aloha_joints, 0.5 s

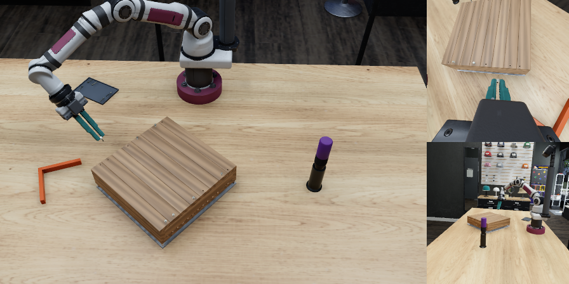R joints 50 54 63 -2 100 -137, 376 -275 138, 18 52 -83, 76 -61 -22, 6. Camera 1241 123 1080, -67 -4 -74, -5 100 -1
[0.879, 0.942, 1.103, -0.041, 1.746, -2.400, 0.08]

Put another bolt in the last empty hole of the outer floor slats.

[0.838, 0.975, 1.138, 0.208, 1.601, -2.626, 0.00]
